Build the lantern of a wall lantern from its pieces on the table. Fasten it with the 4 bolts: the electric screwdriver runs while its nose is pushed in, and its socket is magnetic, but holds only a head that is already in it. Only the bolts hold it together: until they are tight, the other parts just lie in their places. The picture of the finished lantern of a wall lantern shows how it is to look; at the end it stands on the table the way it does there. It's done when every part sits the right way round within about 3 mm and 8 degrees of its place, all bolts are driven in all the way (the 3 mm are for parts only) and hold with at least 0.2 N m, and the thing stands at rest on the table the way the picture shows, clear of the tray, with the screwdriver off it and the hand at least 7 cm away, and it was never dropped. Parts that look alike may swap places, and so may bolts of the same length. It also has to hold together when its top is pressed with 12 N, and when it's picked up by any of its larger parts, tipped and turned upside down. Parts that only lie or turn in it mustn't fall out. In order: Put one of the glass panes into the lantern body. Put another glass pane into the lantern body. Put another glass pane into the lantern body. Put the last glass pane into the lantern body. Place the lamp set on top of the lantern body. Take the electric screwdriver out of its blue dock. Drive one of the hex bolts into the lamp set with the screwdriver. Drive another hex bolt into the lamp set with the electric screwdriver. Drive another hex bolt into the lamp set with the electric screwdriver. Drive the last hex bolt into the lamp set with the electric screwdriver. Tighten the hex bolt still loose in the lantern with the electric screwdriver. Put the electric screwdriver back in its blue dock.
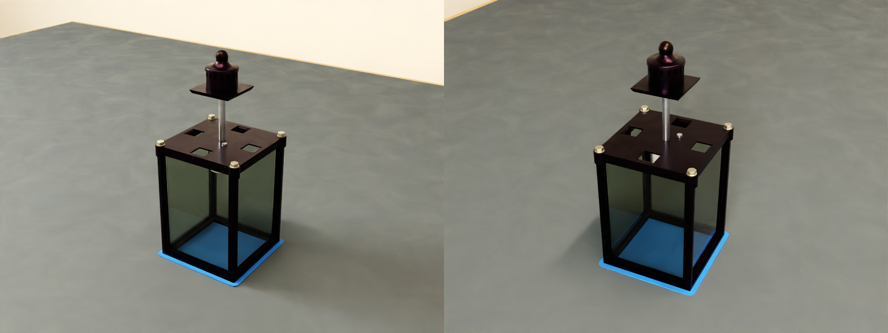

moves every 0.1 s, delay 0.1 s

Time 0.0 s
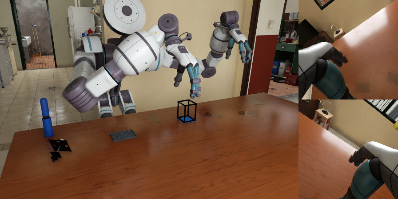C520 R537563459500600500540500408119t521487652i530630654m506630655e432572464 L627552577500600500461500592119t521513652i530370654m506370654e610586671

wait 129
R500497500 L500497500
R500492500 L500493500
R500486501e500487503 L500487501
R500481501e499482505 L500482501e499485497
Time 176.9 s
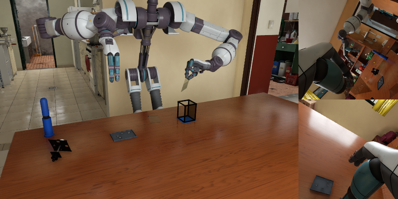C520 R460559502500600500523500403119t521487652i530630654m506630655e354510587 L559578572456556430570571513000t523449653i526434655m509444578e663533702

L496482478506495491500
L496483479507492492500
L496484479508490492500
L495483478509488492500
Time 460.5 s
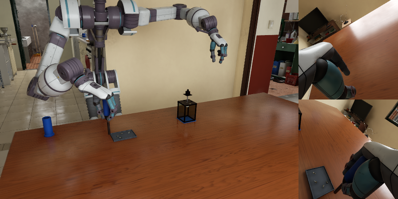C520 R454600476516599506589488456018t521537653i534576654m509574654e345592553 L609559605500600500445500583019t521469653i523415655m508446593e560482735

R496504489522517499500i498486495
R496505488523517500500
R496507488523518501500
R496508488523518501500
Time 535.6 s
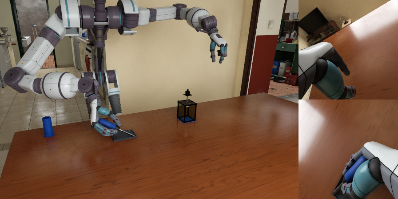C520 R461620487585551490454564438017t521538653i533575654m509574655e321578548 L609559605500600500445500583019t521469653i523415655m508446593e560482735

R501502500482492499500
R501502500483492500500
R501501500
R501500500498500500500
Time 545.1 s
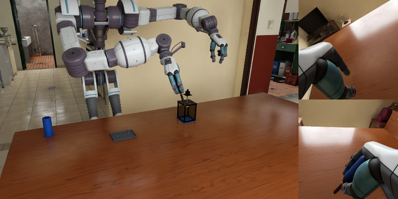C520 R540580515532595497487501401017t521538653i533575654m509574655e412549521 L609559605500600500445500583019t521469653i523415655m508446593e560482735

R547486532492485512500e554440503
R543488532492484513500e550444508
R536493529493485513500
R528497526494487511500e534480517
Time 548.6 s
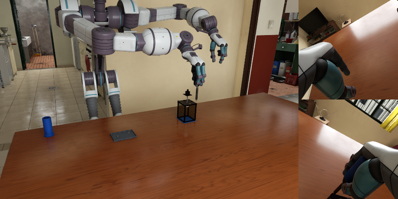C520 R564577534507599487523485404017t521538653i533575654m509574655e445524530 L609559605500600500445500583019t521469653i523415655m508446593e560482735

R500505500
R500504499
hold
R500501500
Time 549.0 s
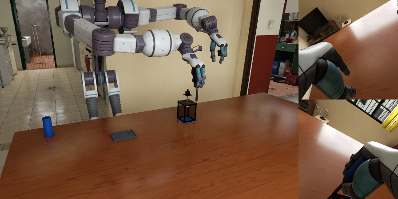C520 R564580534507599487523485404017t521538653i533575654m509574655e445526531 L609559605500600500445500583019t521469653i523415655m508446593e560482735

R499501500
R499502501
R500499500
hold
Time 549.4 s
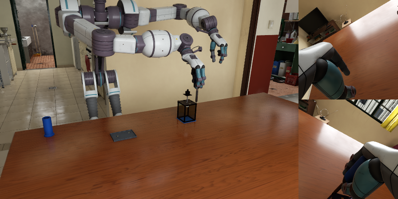C520 R564580534507599487523485404017t521538653i533575654m509574655e444526531 L609559605500600500445500583019t521469653i523415655m508446593e560482735

hold
hold
hold
hold
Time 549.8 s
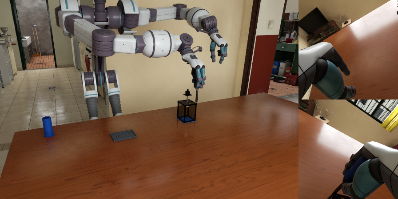C520 R564580534507599487523485404017t521538653i533575654m509574655e445526531 L609559605500600500445500583019t521469653i523415655m508446593e560482735

hold
R499500500
R499501500
R499502501
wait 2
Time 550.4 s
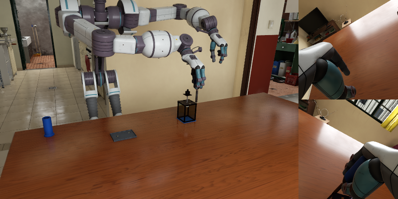C520 R564581534507599487523485404017t521538653i533575654m509574655e444526531 L609559605500600500445500583019t521469653i523415655m508446593e560482735

hold
R499499500
R499499499
hold
R500499499
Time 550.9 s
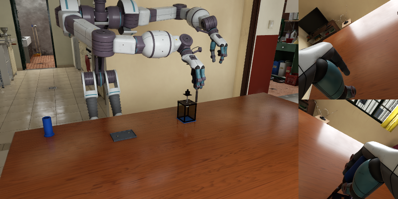C520 R564581534507599487523485404017t521538653i533575654m509574655e444527531 L609559605500600500445500583019t521469653i523415655m508446593e560482735

R501499499
R501499500
R501498501
R501498502
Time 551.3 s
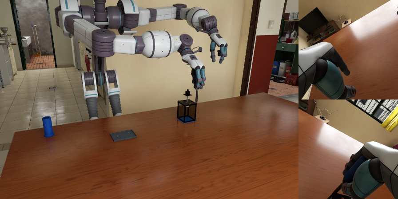C520 R564581534507599487523485404017t521538653i533575654m509574655e444527531 L609559605500600500445500583019t521469653i523415655m508446593e560482735

R501499502
R500500502
R499499501
R498499500
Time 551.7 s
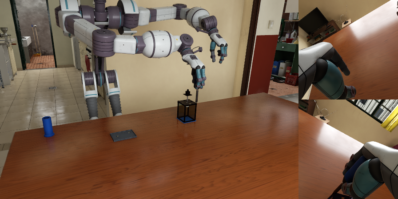C520 R565581535507599487523485404017t521538653i533575654m509574655e445527531 L609559605500600500445500583019t521469653i523415655m508446593e560482735

hold
R499499500
hold
hold
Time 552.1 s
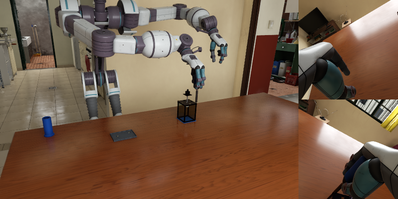C520 R564581535507599487523485404017t521538653i533575654m509574655e444527531 L609559605500600500445500583019t521469653i523415655m508446593e560482735

R500499500
hold
hold
hold
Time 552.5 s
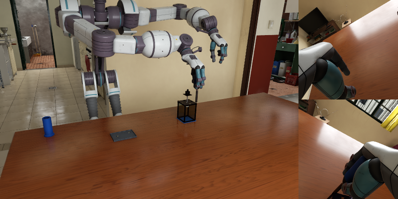C520 R564581535507599487523485404017t521538653i533575654m509574655e444527531 L609559605500600500445500583019t521469653i523415655m508446593e560482735

R500499500
R501500500
hold
R500501500
R500501500
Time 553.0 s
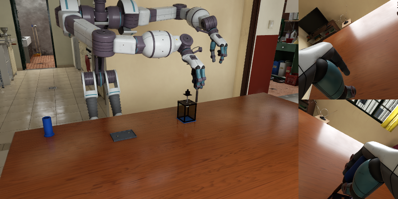C520 R564581534507599487523485404017t521538653i533575654m509574655e445527531 L609559605500600500445500583019t521469653i523415655m508446593e560482735

R500502500
R500501500m500494497
R500499500
hold
hold
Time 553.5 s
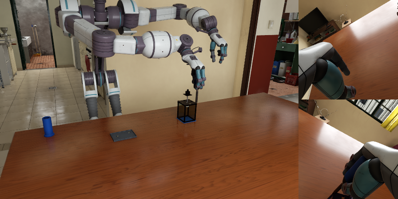C520 R564581534507599487523485404017t521538653i533575654m509574655e445527531 L609559605500600500445500583019t521469653i523415655m508446593e560482735

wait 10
R500500500
R500501500
R500502501
R500503501
R500504500
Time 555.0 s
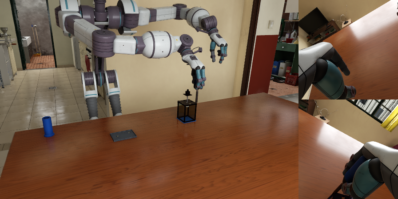C520 R564581534507599487523485404017t521538653i533575654m509574654e445527532 L609559605500600500445500583019t521469653i523415655m508446593e560482735

hold
hold
R501503500
hold
R501503501
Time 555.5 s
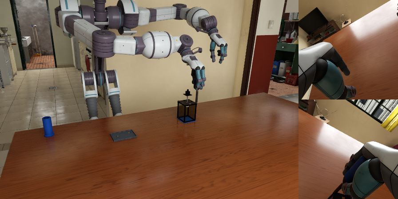C520 R565582534507599486523485404017t521538653i533575654m509574654e445527532 L609559605500600500445500583019t521469653i523415655m508446593e560482735

hold
R500504501
hold
Rt504520494
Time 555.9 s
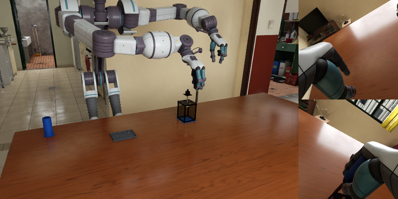C520 R565582535507599486523485404017t520538652i533575654m509574654e445527532 L609559605500600500445500583019t521469653i523415655m508446593e560482735

R500503501500499500500
R499504500
hold
hold
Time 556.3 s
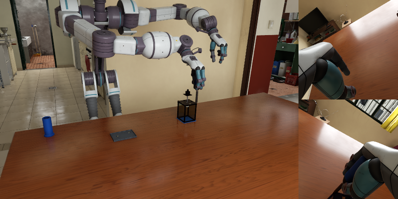C520 R564582535507599486524484404017t520538653i533575654m509574654e445528532 L609559605500600500445500583019t521469653i523415655m508446593e560482735

hold
R500504500
hold
hold
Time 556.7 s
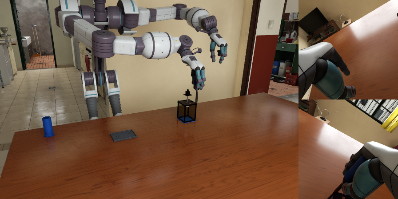C520 R564582535507599486524485404017t521538653i533575654m509574654e444528531 L609559605500600500445500583019t521469653i523415655m508446593e560482735

hold
Rt504520494
hold
hold
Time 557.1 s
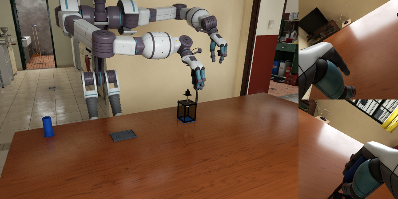C520 R564582535507599486524485404017t521538653i533575654m509574654e444528532 L609559605500600500445500583019t521469653i523415655m508446593e560482735

hold
hold
hold
hold
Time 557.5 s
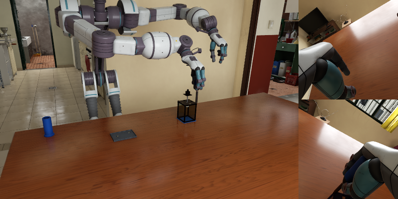C520 R564582535507599486524485404017t521538653i533575654m509574654e444528532 L609559605500600500445500583019t521469653i523415655m508446593e560482735

hold
hold
hold
hold
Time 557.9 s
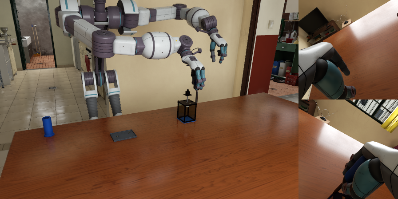C520 R564583535507599486524485404017t521538653i533575654m509574654e444528532 L609559605500600500445500583019t521469653i523415655m508446593e560482735

hold
hold
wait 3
R500504500
hold
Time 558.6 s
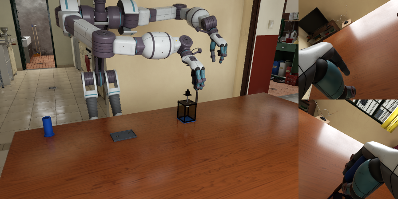C520 R564583535507599486524485404017t521538653i533575654m509574654e444528532 L609559605500600500445500583019t521469653i523415655m508446593e560482735

hold
hold
hold
R500504500t505520494
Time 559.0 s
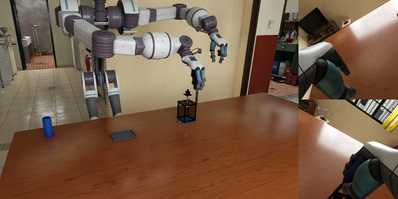C520 R564583535507599486524485404017t521538653i533575654m509574654e444528532 L609559605500600500445500583019t521469653i523415655m508446593e560482735

hold
hold
hold
hold
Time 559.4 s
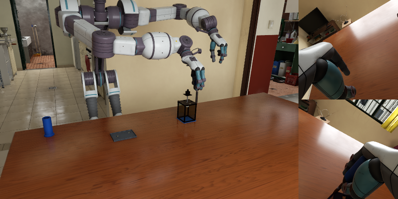C520 R564583535507599486524485404017t521538653i533575654m509574654e444528532 L609559605500600500445500583019t521469653i523415655m508446593e560482735

Rm500491497
Rt510520494
hold
R500504500
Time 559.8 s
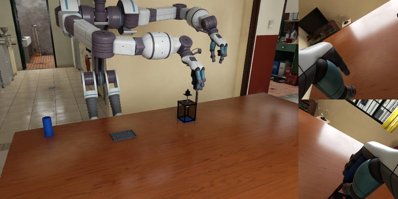C520 R564583535507599486524485404017t520538652i534575654m509575655e444528531 L609559605500600500445500583019t521469653i523415655m508446593e560482735

Rm499493497
hold
hold
hold
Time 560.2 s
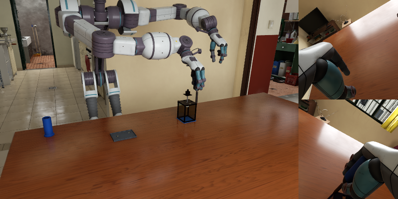C520 R564583535507599486524485404017t520538653i534575654m509575655e444528532 L609559605500600500445500583019t521469653i523415655m508446593e560482735

hold
hold
hold
Rt507521494
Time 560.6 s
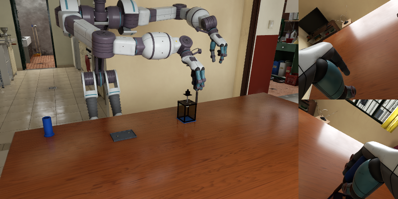C520 R564583535507599486524485404017t520538653i534575654m509575655e444528532 L609559605500600500445500583019t521469653i523415655m508446593e560482735

R500503500
R500501499501501500500
R499500496505501500500
R499500490510500499500
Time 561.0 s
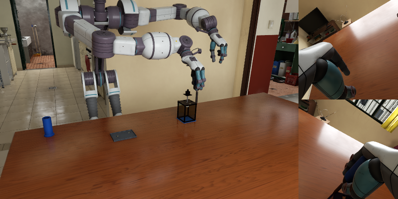C520 R564583535507599486524485404017t520538653i534575654m509575655e444528532 L609559605500600500445500583019t521469653i523415655m508446593e560482735

R498501484515500498500m500492497
R498503481518500498500e484502489
R498504481520500498500e485495487
R498504481520500498500m500493497e486490486
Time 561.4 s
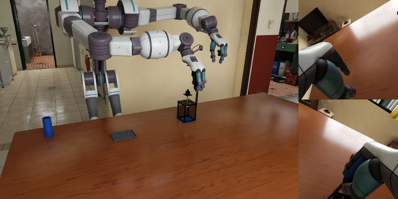C520 R564583530508600503524501403017t521538653i533575654m509574655e440530529 L609559605500600500445501583019t521469653i523415655m508446593e560482735

R498505482519500497500e487490487
R498505484517500497500e489489489
R499503488512500498500e493489492
R500498494507500499500e497488494
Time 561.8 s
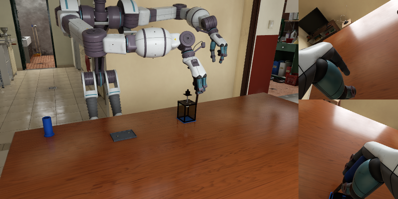C520 R563584524511595528524525406017t521538653i533575654m510574655e435525524 L609559605500600500445501583019t521469653i523415655m508446593e560482735

R500493499
R500489501
R499491501
hold
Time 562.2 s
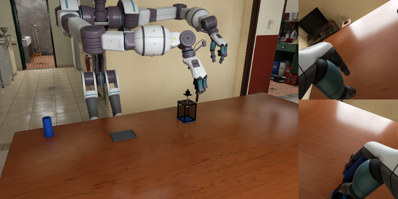C520 R563582524511593534524531408017t522538653i534576654m510574655e435522522 L609559605500600500445500583019t521469653i523415655m508446593e560482735

hold
hold
hold
hold
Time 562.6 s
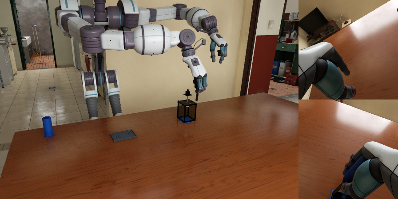C520 R563581523511593534524531408017t522538653i534576654m510574655e434521522 L609559605500600500445500583019t521469653i523415655m508446593e560482735

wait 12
Rt505521493
hold
hold
hold
hold
hold
hold
hold
hold
hold
Rt504521493
hold
hold
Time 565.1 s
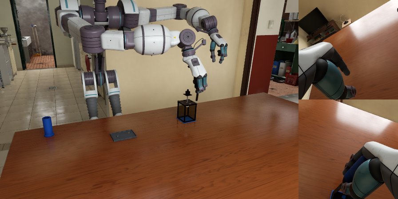C520 R563581523511593534524531408017t522538653i534576654m510574655e434521522 L609559605500600500445500583019t521469653i523415655m508446593e560482735

hold
hold
hold
hold
hold
hold
hold
hold
hold
Rt504521494
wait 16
R500495500
R500491499499499500500
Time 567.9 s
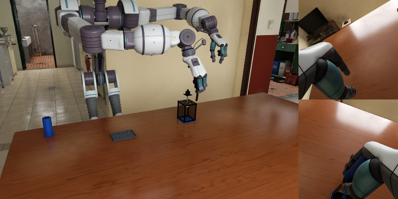C520 R563581523511593534524531408017t521538653i533575654m510574655e434521522 L609559605500600500445500583019t521469653i523415655m508446593e560482735

R498488495499495499500e495491494
R494488492498491498500
R486490486497486497500
R479493482496482497500
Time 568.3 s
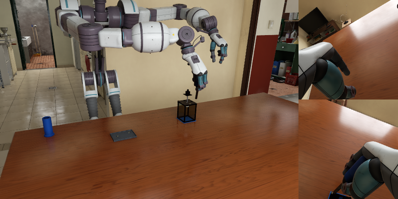C520 R562577522510594533532528410017t521538653i533575654m510574655e432519520 L609559605500600500445500583019t521469653i523415655m508446593e560482735

R470499478495478496500
R464503478495476495500i497485495e449504478
R457507478496476495500
R453509479496478495500
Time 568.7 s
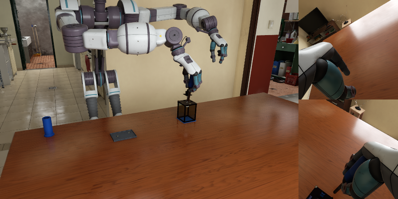C520 R550577513506596528560519422017t521538653i533576654m510574655e417519512 L609559605500600500445500583019t521469653i523415655m508446593e560482735

R450513481496480495500e439511484
R450513481496481495500
R450512482497481496500i498485494
R449514484497481496500e443508494
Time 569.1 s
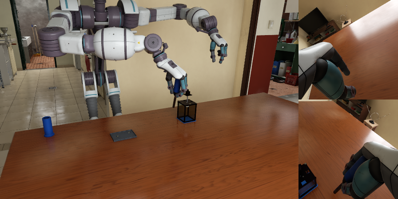C520 R531582505505597523580510441017t521538653i533576654m510574655e394523505 L609559605500600500445501583019t521469653i523415655m508446593e560482735

R449515485497481496500
R449514486496481495500
R449513488496481495500e447506502
R449514489496480495500
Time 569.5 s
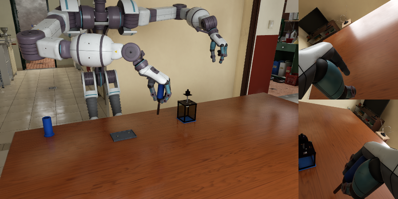C520 R511588498506598519593502464017t521538653i533575654m510574655e371526503 L609559605500600500445501583019t521469653i523415655m508446593e560482735

R449514491496479495500
R450515492495477495500
R452516497494476494500e458510511
R456516500494476494500
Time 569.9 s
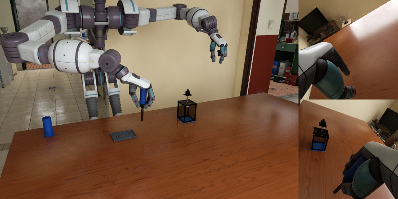C520 R491593494508599513599493493017t521538653i533575654m510574655e351529506 L609559605500600500445500583019t521469653i523415655m508446593e560482735

R464514504495478494500
R473512505496481495500
R483508505497486497500
R490505503498491499500
